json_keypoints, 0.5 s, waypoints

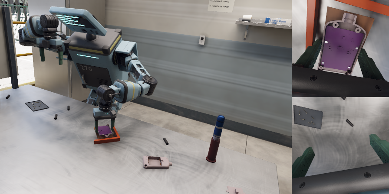R 498 -22 327, 0 0 -100, 0 100 0, 110. L 567 357 27, -1 -1 -100, 66 -75 0, 71. Base. Camera 1460 835 603, -90 -27 -35, -32 94 10
{"right": {"points": [497.7, -22.5, 447.2, 497.9, -87.3, 327.1, 497.7, 42.7, 327.3]}, "left": {"points": [568.1, 358.2, 147.0, 597.5, 323.4, 27.1, 537.1, 391.4, 27.0]}, "base": [0.0, 0.0, 0.000]}

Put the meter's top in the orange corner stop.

{"right": {"points": [497.6, -22.6, 447.1, 497.8, -87.4, 327.0, 497.6, 42.6, 327.2]}, "left": {"points": [567.8, 359.8, 143.1, 601.9, 319.8, 23.2, 532.2, 398.3, 23.1]}}
